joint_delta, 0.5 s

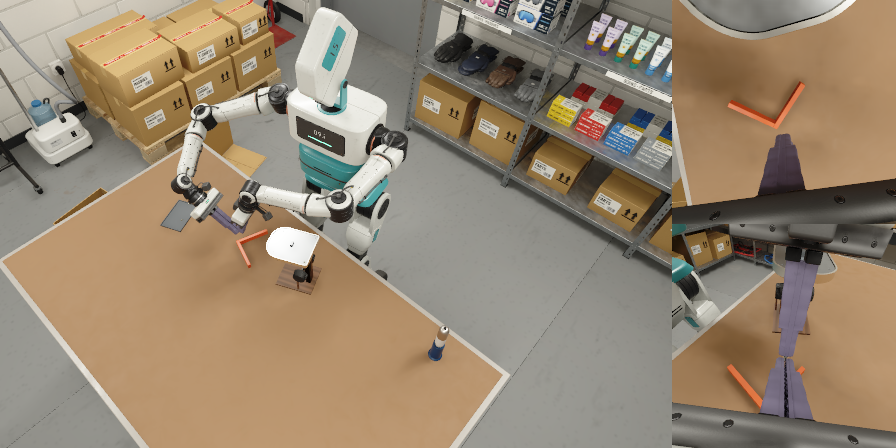R joints 67 54 -80 82 -52 69 94, 470 -169 139, -12 75 -65, 99 15 -1, 2. L joints 87 0 -92 75 -91 69 -6, 466 -142 159, 5 -30 -95, 99 16 0, 0. Torso joints 377. Base. Camera 1201 757 1615, -51 -34 -79, -55 84 0

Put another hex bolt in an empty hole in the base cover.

R500500500500500500500498 L497500498500497496500501
